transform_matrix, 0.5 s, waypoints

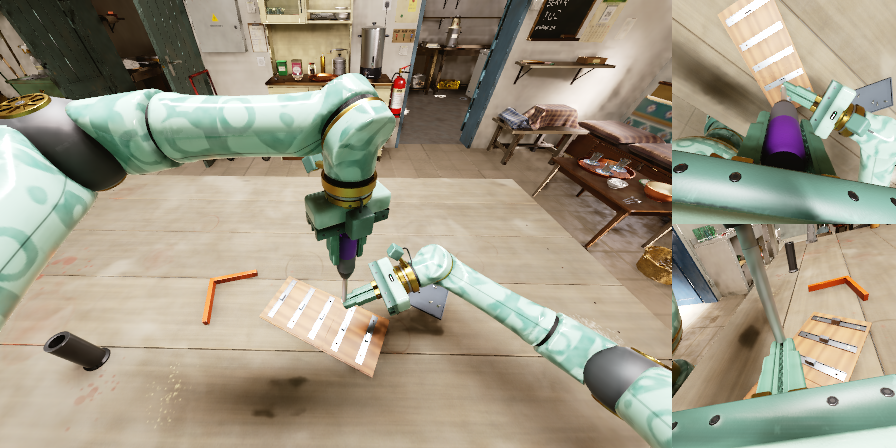R 411 -18 879, -25 91 -32, 96 27 0, 2. L 409 -9 1049, -1 -1 -100, 43 -90 0, 33. Base. Camera 163 2 1343, 73 2 -68, 3 -100 0
right matrix: -0.083 0.963 -0.255 0.411 0.309 0.268 0.913 -0.018 0.948 -0.003 -0.320 0.879; gripper: 0.002
left matrix: 0.902 0.432 -0.008 0.409 0.432 -0.902 -0.007 -0.009 -0.010 0.003 -1.000 1.049; gripper: 0.033
base: 0.000 0.000 0.000

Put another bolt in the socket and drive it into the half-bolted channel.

right matrix: 0.002 0.963 -0.269 0.411 0.001 0.269 0.963 -0.018 1.000 -0.003 0.000 0.879; gripper: 0.004
left matrix: 0.902 0.432 -0.005 0.410 0.432 -0.902 -0.005 -0.009 -0.007 0.002 -1.000 1.045; gripper: 0.023
